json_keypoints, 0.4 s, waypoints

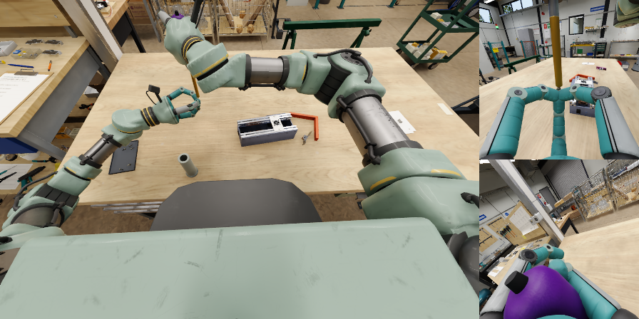R 608 155 376, 86 50 -3, 19 -39 -90, 9, tips 0 0 137, -14 -8 56, 18 -12 84. L 545 114 192, 41 -91 2, -82 -35 45, 0, tips 0 7 132, 6 -4 132, -5 -4 132. Base. Camera 92 -1 572, 49 -3 -87, -5 -100 0
{"right": {"points": [504.2, 95.3, 380.1, 605.1, 161.3, 389.4, 610.8, 149.7, 363.0], "thumb": [0.0, -0.3, 136.5], "index": [-13.6, -8.1, 56.4], "middle": [18.3, -12.3, 84.0]}, "left": {"points": [496.7, 223.5, 189.5, 537.1, 110.3, 196.2, 553.5, 117.4, 187.2], "thumb": [0.0, 6.6, 132.2], "index": [5.5, -4.3, 132.1], "middle": [-5.5, -3.6, 131.7]}, "base": [0.0, 0.0, 0.000]}

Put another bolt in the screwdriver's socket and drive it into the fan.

{"right": {"points": [507.4, 95.8, 371.4, 609.2, 160.0, 376.3, 613.1, 152.1, 358.3], "thumb": [-1.0, 2.4, 135.4], "index": [13.4, 12.9, 18.4], "middle": [-21.0, 0.5, 21.7]}, "left": {"points": [495.8, 223.2, 190.0, 536.5, 110.0, 195.6, 552.9, 117.3, 186.5], "thumb": [0.0, 4.5, 130.5], "index": [0.8, -4.1, 129.8], "middle": [-1.5, -0.6, 128.7]}, "base": [0.2, -0.4, 0.000]}
